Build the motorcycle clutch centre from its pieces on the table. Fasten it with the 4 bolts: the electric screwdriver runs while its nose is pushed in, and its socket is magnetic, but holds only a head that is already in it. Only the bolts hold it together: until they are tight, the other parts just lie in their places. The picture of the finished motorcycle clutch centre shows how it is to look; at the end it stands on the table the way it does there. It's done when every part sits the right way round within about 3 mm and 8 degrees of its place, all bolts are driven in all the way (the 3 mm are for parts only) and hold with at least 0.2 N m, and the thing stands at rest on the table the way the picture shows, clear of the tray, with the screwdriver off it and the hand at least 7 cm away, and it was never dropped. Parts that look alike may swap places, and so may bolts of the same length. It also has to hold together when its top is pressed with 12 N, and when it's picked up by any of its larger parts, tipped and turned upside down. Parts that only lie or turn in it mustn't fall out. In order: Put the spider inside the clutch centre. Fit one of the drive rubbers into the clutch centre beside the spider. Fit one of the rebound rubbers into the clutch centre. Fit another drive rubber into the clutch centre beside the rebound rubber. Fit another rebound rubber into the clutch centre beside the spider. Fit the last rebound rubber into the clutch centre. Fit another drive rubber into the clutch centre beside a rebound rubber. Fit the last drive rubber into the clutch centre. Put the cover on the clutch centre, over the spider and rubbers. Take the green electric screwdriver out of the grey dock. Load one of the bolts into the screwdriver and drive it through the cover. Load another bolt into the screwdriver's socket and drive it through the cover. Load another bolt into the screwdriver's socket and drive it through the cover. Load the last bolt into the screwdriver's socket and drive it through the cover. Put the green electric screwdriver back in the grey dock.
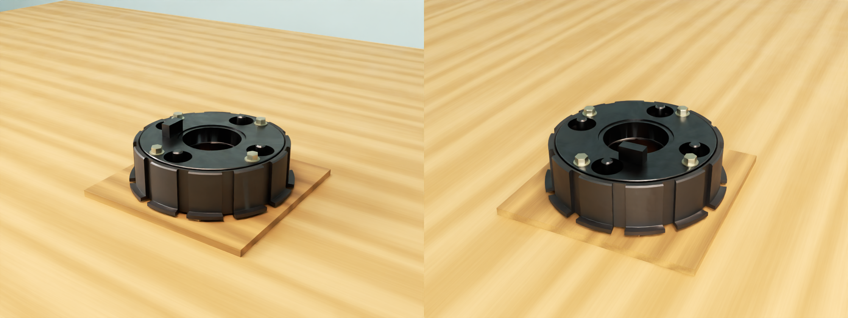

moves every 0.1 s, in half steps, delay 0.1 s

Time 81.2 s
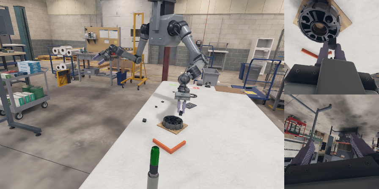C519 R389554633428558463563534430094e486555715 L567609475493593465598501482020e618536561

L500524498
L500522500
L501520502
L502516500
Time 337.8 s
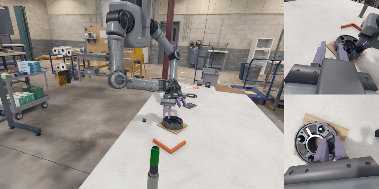C519 R545620480494592462402502520020e467555466 L577608502509528404400501491031e576533620

hold
R500500502
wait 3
R500500502500500500514
R500500502500500500506
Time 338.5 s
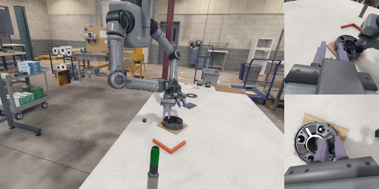C519 R545620480494592462402502520020e467555466 L577608502509528404400501491031e576533620

hold
hold
R500500500504500501500
R500498500511500498500
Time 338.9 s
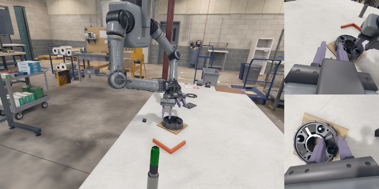C519 R545621480493593463402501520026e467555467 L577608502509528404400501491031e576533620

R500496502517500496500
R501496502524500495500
R503494505530500495500
R501494504532500493500
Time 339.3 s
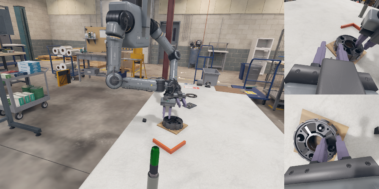C519 R545620480496597477402501521026e461556473 L577608502509528404400501491031e576533620

R501494502529500492500
R500496500522500495500
R500496500515500495474
R500500500
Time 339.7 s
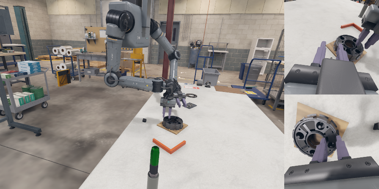C519 R546618481501600497402501521026e457558492 L577608502509528404400501491031e576533620

hold
R500504498
R500506500
R500506500
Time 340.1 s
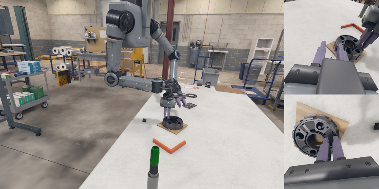C519 R546619481501600499402502521005e457558494 L577608502509528404400501491031e576533620

R500506500
R500508498
R500510500
R500512500
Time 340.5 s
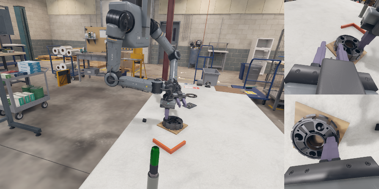C519 R546621481501600499402502521000e457558494 L577608502509528404400501491031e576533620

R500512500
R500510500
R500508500
R500508500
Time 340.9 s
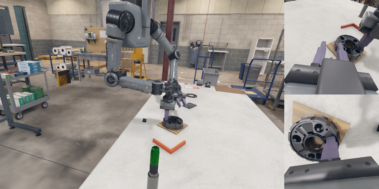C519 R546623481501600499402502521000e457558493 L577608502509528404400501491031e576533620

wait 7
R500504500
R500498500
R500490498
R500478498500500500540
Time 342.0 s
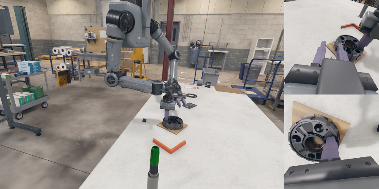C519 R546623481501600499402501521000e457558493 L577608502509528404400501491031e576533620

R500468500500500500540
R500462502500500500540
R501458502500500500540
R502458500500500500540
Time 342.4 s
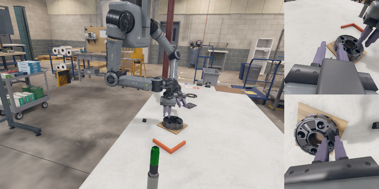C519 R546615481502600499402502521026e457558495 L577608502509528404400501491031e576533620

R500462500500500500527e501498504
R498470500
R500482500
R502490500
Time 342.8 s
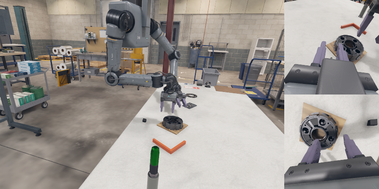C519 R545608481501600499402502521060e457558497 L577608502509528404400501491031e576533620

R502494500
R500498500
hold
hold
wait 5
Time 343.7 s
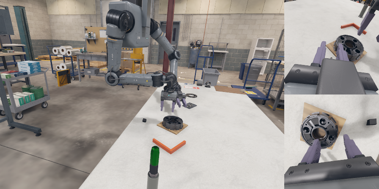C519 R546607481501600499402502521060e457558497 L577608502509528404400501491031e576533620

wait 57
L500498500
L500490500
L500482500
L502472500
L502464500
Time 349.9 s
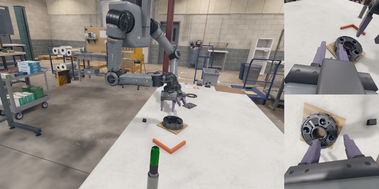C519 R546607481501600499402502521060e457558497 L577604502509528404400501491031e577531622

L500460500
L500464502
L500472500
L500482500
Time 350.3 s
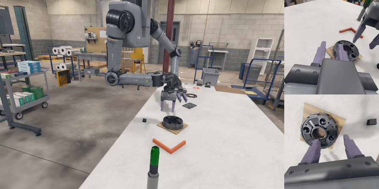C519 R546607481501600499402502521060e457558497 L577597503509528404400501491031e580527626

L498492500
hold
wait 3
B500500498
B501498490
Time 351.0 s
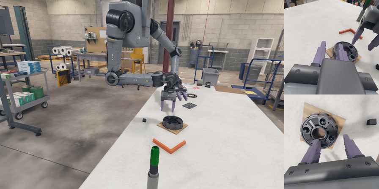C519 R546607481501600499402502521060e457558497 L577596502509528404400501491031e580527626

B502495477
B503491462
B504488449
B505486439
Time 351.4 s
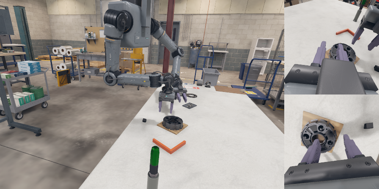C519 R539607473501600499404502529060e451558497 L572596492501528404400501500031e587527611

B506485433
B506485429
B505484428
B505484430
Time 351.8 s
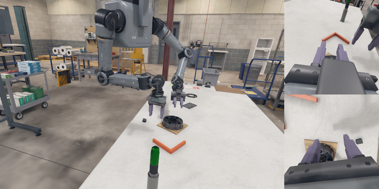C519 R521607455501600499412502548060e439558497 L557596467481527406402501520031e596527580

L498500500 B505486437
B504488446
B503491457
B503494470
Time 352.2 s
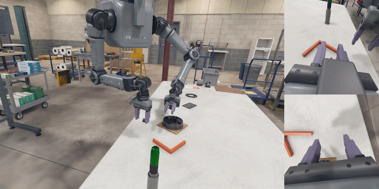C519 R501607444501600498423502563060e429558500 L539596448464527411407501538031e598527555

B502497485
hold
hold
hold
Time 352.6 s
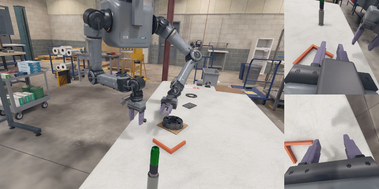C519 R497607442501600498425502567060e428558500 L535596445460528412409501542031e598527551

hold
hold
hold
hold
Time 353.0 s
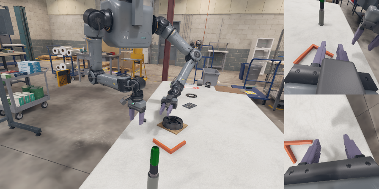C519 R497607442501600498425502567060e428558500 L535596445460528412409501542031e598527551

hold
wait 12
L498502501501502496500
L496504507504502491525
L493504511508504485500
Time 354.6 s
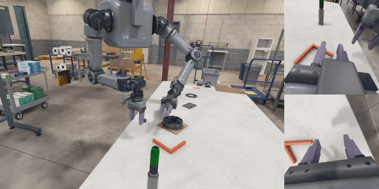C519 R497607442501600498425502567060e428558500 L534596445460529413409503542031e598526551

L490508514509506480500
L488512518510508474500
L489512522513510470500
L488510524516512469500
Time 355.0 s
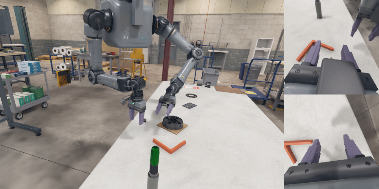C519 R497607442501600498425502567060e428558500 L532598450463544418414517549056e601522550

L488510524516514469500e513474480
L486512525516514469500
L486512525515516471500
L484512525515516471500
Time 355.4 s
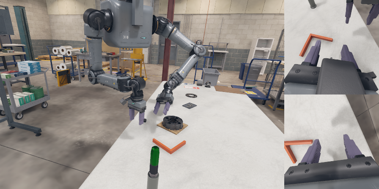C519 R497607442501600498425502567060e428558500 L529601455467561428426530560056e604517546

L486510523517518471500e504478466
L486510525517518473500
L488510524517518473500
L485512527519520474500
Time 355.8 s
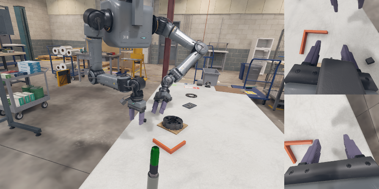C519 R497607442501600498425502567060e428558500 L526603461472576441442536573056e604513539

L486510525518522476500e492480449
L486510525518522476500
L486508525520522478500
L485508527520522478500
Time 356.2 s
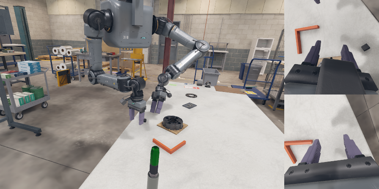C519 R497607442501600498425502567060e428558500 L524605466478586454460535585056e602510531

L487510528520524478500
L485508527521524480500
L488506526523524483500e463486438
L488506526523524483500
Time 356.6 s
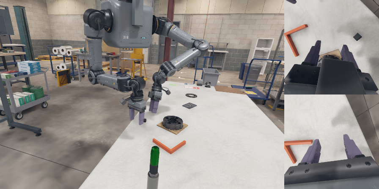C519 R497607442501600498425502567060e428558500 L521607473486595473483525595056e595507516

L488508526523526483500
L485508527522526485500
L485506527524526485500
L487506528524526487500
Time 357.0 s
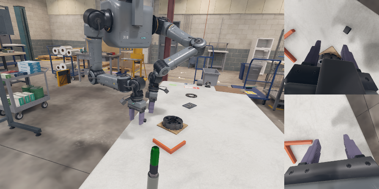C519 R497607442501600498425502567060e428558500 L518608479495599491505509599056e586506505

L487506528523526489500
L487506528523526489500
L488508526523524489500
L489514522520520492500
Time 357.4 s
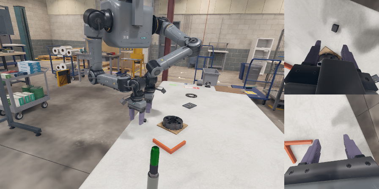C519 R497607442501600498425502567060e428558500 L515610485503600509524491597056e575507497

L490520516515516495500
L493524511511512496500
L496528507509506498500
L498526501
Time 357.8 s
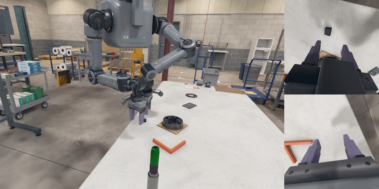C519 R497607442501600498425502567060e428558500 L514615487507598518532481593056e568510495

L500522500500500500500
L500516500
L500510500
hold
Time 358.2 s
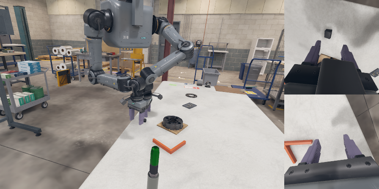C519 R497607442501600498425502567060e428558500 L514618487507598518532481593056e567512495

hold
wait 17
L500504500
L500508500500500500476
L500514502
